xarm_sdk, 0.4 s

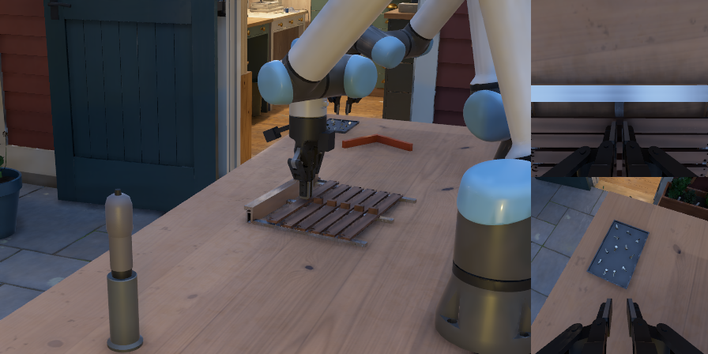R 562 -583 88, 17 -38 -91, -92 -38 -1, 20. L 464 27 45, -1 0 -100, -13 -99 0, 7. Camera 13 1418 513, 35 -89 -29, -93 -37 1
right.set_servo_cartesian([561.9, -582.9, 87.6, -179.4, -24.6, -67.8])
right.set_gripper_position(198)
left.set_servo_cartesian([464.3, 27.3, 45.1, -179.8, 0.4, -7.6])
left.set_gripper_position(67)

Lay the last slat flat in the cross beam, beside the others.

right.set_servo_cartesian([561.9, -582.8, 87.6, -179.4, -24.6, -67.8])
left.set_servo_cartesian([465.1, 27.3, 41.6, -179.8, 0.4, -7.6])
left.set_gripper_position(0)
